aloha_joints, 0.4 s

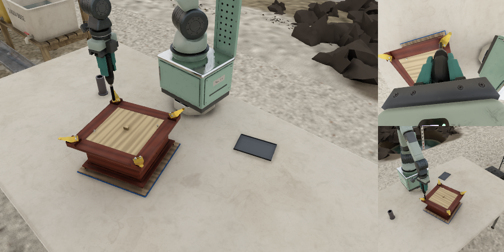R joints 27 14 19 125 -7 43 -108, 360 -92 1050, 0 0 -100, -97 -25 0, 32. Camera 862 762 1583, -56 -52 -64, -68 73 0
[0.469, 0.242, 0.336, 2.175, -0.116, 0.744, -1.884, 0.34]

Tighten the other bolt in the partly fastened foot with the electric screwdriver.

[0.466, 0.249, 0.335, 2.184, -0.122, 0.725, -1.879, 0.00]
